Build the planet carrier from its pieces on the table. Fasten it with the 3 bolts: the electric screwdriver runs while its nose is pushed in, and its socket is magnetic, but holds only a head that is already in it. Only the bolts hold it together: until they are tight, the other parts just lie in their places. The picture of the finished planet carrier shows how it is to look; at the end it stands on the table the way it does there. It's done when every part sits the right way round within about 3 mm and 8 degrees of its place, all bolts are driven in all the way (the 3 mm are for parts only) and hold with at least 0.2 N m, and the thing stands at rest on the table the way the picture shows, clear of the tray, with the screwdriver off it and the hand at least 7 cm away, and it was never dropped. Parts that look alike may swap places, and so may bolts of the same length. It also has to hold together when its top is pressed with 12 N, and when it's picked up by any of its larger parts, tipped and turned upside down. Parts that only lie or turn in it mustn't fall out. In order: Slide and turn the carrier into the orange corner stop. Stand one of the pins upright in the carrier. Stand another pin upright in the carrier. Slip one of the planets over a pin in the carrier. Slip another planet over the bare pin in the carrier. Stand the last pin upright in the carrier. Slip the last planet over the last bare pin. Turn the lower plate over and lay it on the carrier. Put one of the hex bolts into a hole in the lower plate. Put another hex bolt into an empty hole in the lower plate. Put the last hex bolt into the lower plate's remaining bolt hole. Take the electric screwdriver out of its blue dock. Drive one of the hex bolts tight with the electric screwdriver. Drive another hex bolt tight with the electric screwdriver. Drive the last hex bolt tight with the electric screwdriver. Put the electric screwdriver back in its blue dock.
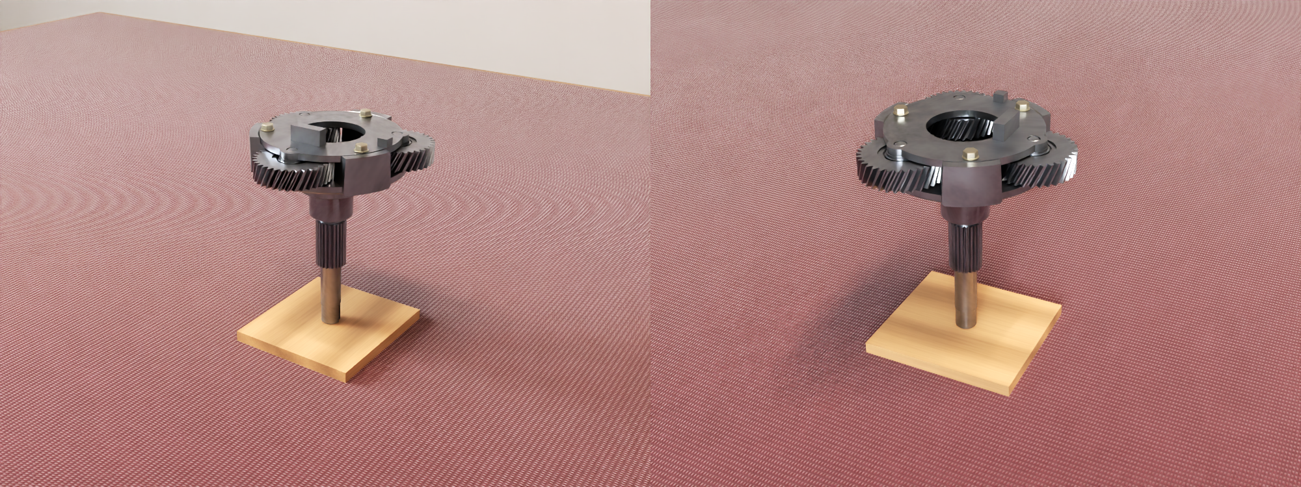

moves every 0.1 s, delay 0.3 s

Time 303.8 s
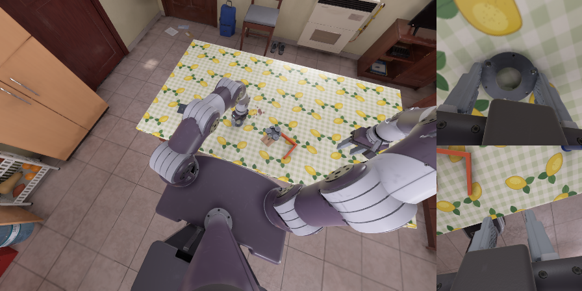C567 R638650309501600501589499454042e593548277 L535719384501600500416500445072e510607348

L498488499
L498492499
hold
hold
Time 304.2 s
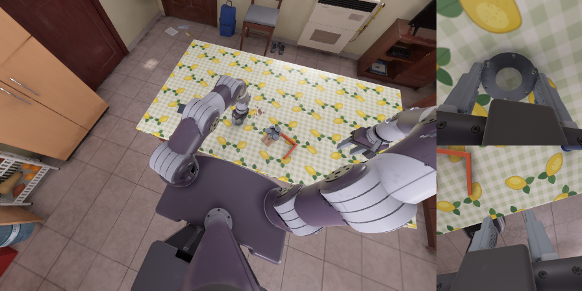C567 R638650309501600501589499454042e593548277 L534715383501600500416500445072e510602347

hold
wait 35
R497499501501499499500 L500496499501500500500
R494499504502498497500 L501491499502500499500
R489500507503496494500 L503486497504502497500
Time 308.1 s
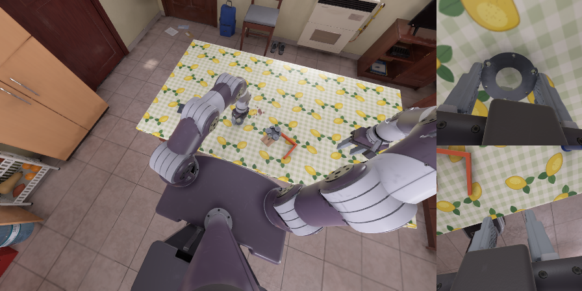C567 R638650309501600501589499454042e593548277 L534714383500600500416500445072e510602347

R485500511505495492497 L506482495507503495500
R481500516509493488507 L510477492512504492500
R476501521513490484500 L514471489516506489500
R476500521515490484497 L514470488517506488500
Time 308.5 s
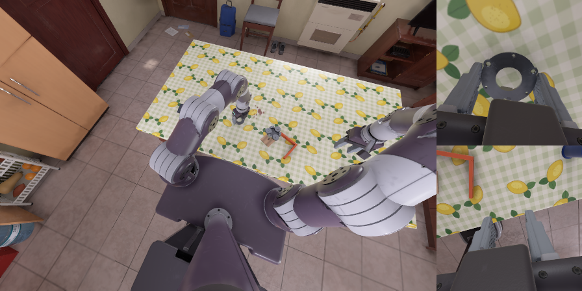C567 R634651312509599506591494459039e588546276 L536709382505600506415507447072e510595345

R480499518514491486500 L512474490515506488500
R483498517513492487500e481503491 L511477491514505489500
R482499518514491488500e479511487 L512477491515506488500
R478500521516485487500 L514473490517511486500e496488489
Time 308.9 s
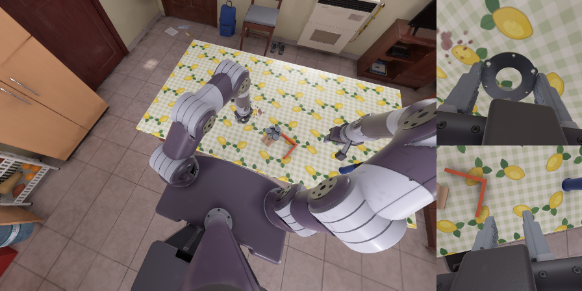C567 R626651322528592528593481469036e578544274 L542697379523593529415533460072e510581338

R475498522518479487497 L516470487518517484500
R476498520518475490507e514501510 L517472488516522483500
R477500517516472493500e522507511 L515477487513526483500
R478498516516471495500 L514478487510528484500
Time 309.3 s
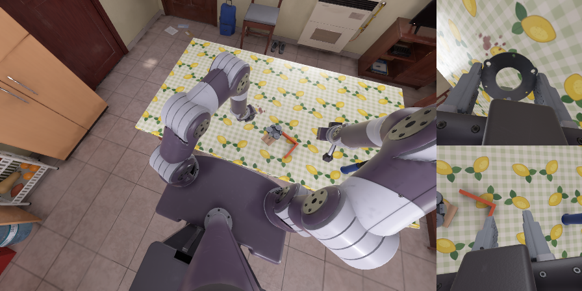C567 R618648330536576554593468483033e574544272 L549684375546577545419557485072e509573332

R478498514515470496500 L512480486508528484500
R478498512515470498500 L510479485506528483500
R478498511515470500503 L509478484505529483500
R478498510515469501500 L509478484503529483500
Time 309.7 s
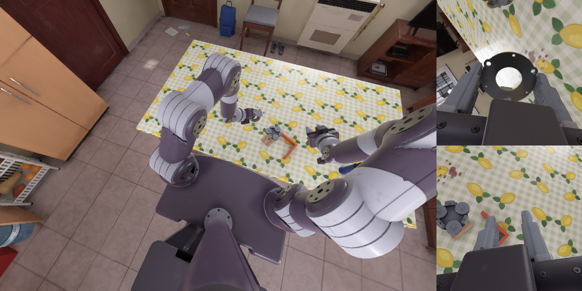C567 R608650337512559580591461515033e583550275 L555676369577555532437574525072e502577337

R478498509514469503496 L509478484502529483500
R477499509514469504500 L508477482500529482500
R477499508514470506500 L507476481498529483500
R476498507513470507500 L506475481497529483500
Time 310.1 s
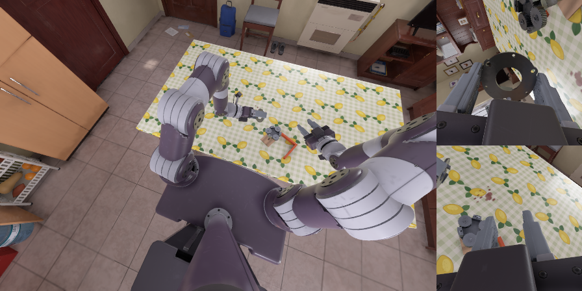C567 R597649342473540587578456544035e597559279 L560666362595532497473583549072e496582345

R476498506511470508500 L506477481496527485500
R476499506510470509500 L507481482495523488500
R476499506509472509500 L509487485496517492500
R476500507507478507500 L509493489498509495500
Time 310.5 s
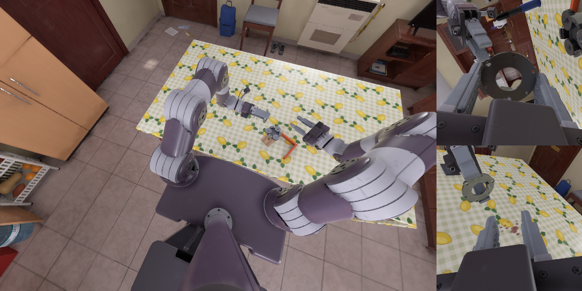C567 R587648345433520572557453567032e605572287 L564656353590508457515587548072e497590349

R477500508504485505500 L507497492
R482500507502493503500
R488500504 L500499498
R494499502
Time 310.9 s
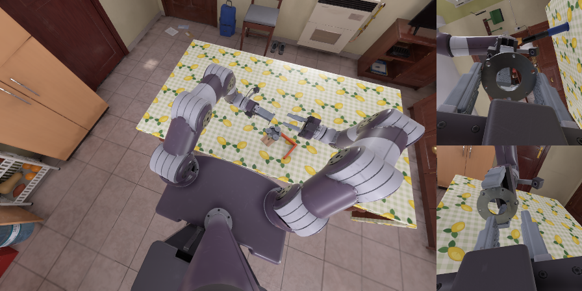C567 R576648348411506546538451579032e605584298 L567652348582499443529586541072e501594348

hold
hold
R499499499
hold
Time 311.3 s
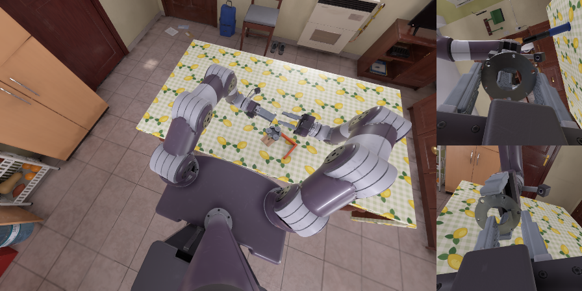C567 R574648349411504545537451579032e604585300 L568652348582500443529586541072e502594348

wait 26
R499499499500500499494
R497500501
R494500503500500499500
R491500504500500498500
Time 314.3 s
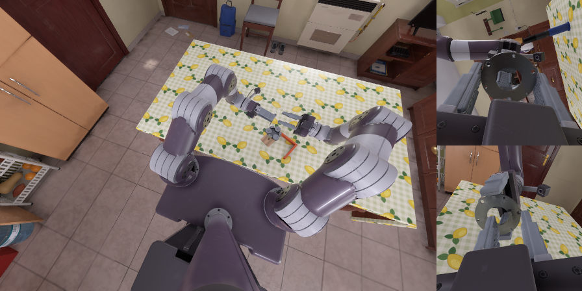C567 R574648349411505545537451579027e604584300 L568652348582500443529586541072e502594348

R490501504
R491500504
R492500503
R494500502
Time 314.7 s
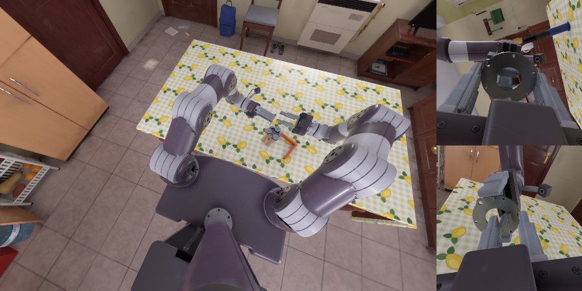C567 R571649351411507545536450579026e602584301 L568652348582500443529586541072e502594348

R496500501
R497499500
hold
hold
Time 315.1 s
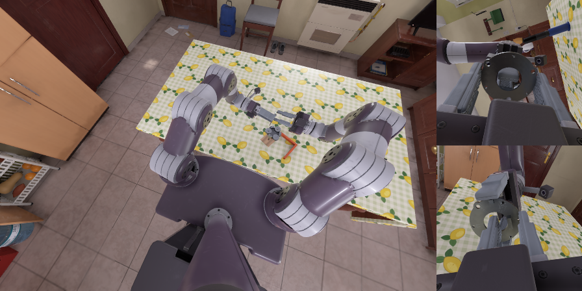C567 R569649353411507545536450579026e601584302 L568652348582500443529586541072e502594348

R499499499500500500474
hold
hold
hold
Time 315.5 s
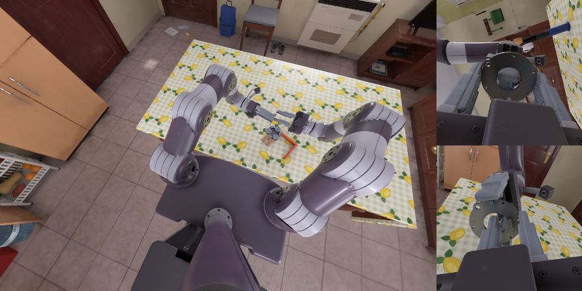C567 R568649353411507545536450579023e601584302 L568652348582500443529586541072e502594348

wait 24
L499499500500500500519
hold
hold
hold
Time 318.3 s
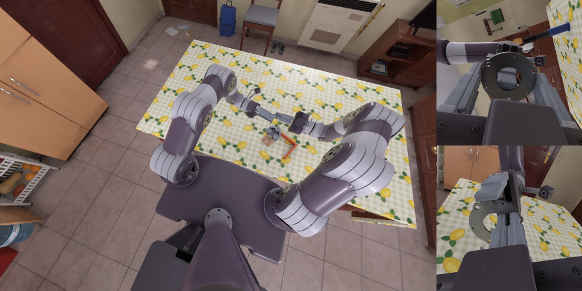C567 R568649353411507545536450579004e601584302 L568652348582500443529586541075e502594348

hold
R502499498 L496499501
R506500496 L492499503
R508502497500504498500 L487500507500497501500
R507505500499509495500 L484502510500494503500
R506508503497516491500 L478506514500488506500
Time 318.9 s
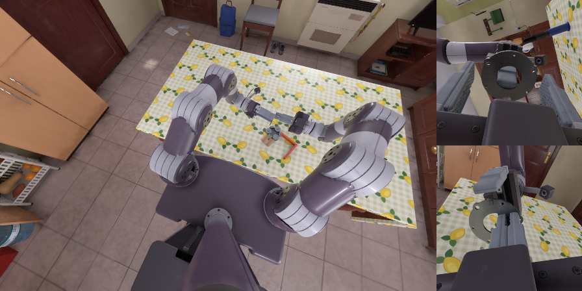C567 R569649352411507545536450579004e602584302 L567652348582500443529586541091e501594349

R507511505495522487500 L471511518499481509503
R508513506493525485500 L466514520497475512500
R508514505491526485500 L464516521495472514500
R508514504489526485500 L465517522493471515496
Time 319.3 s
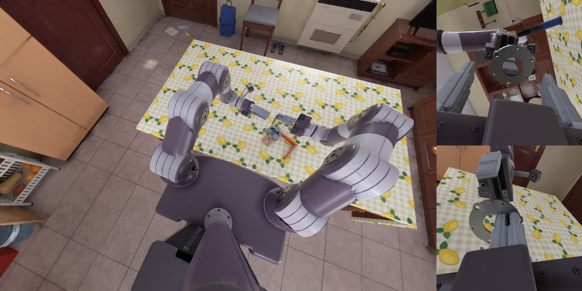C567 R573653353421516560545449573004e600578297 L559654354589505455517588544091e492590350

R509513504487526486500 L465516521492471514500
R510513503486527488500 L466515520491470513500
R510513501485527490500 L466515520490470512500
R509513500483526492500 L467515519489470511500
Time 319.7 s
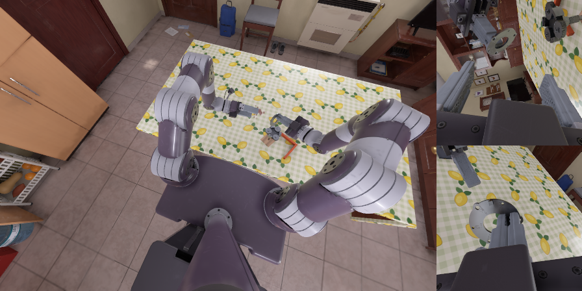C567 R577659357455540580559446560004e590568294 L544662364597522494482592536090e482582348

R509512499481526493500 L468515518489470510500
R508513498479523495500 L469514517488470509500
R507515498476519497500 L468513516487469508500
R504517498473511500500 L469513515487469506500
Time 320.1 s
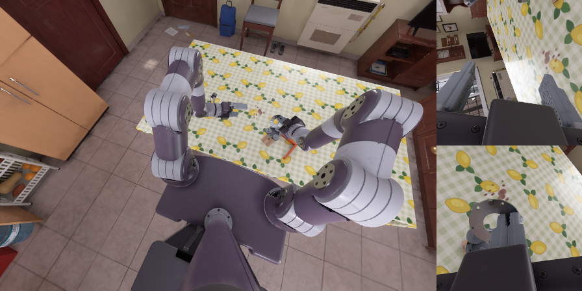C567 R583666358494563578573449546004e576562295 L530668373587539531457590507090e477576345

R501518498471502502500e499500523 L470512514487470505500
R503515499474496503500e508500533 L474510512489473504500
R503513498479495504500 L478508509491478502500e508495495
R502513497483495504500e508510521 L481508507492481502500
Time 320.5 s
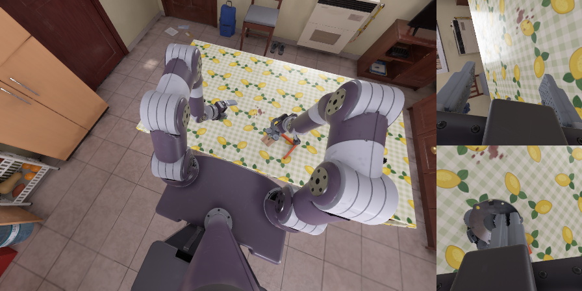C567 R586674357512587548581463546004e571561301 L516675379562555555454583469090e479573343

R501511496484495504500 L480507506491481501500e505496495
R502513498484495504500 L474508510489476501500
R501518497485496504500 L468514512486472500500
R501514499491498502500 L465514513484471499500
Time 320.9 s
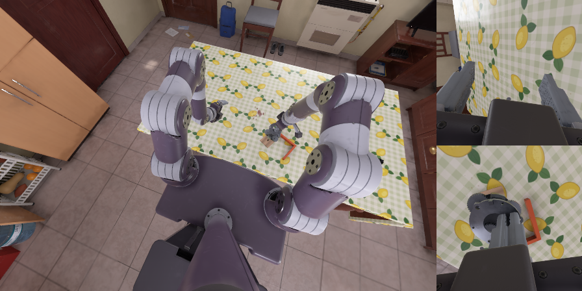C567 R586685355504598519578485561004e574569311 L506683383541566563466575444090e481576341

R500511499 L463516512483471499500
L459516513482471498500
R499500498 L456517514481471497500
L453518515480472497500
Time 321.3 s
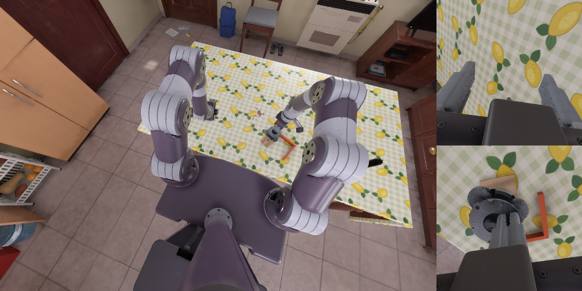C567 R587692355500600501576500566004e576577316 L492689388518579559494561421090e479575343

L453519515481473496500
L453519515482474496500
L452518515483475496500
L450517515484477497500
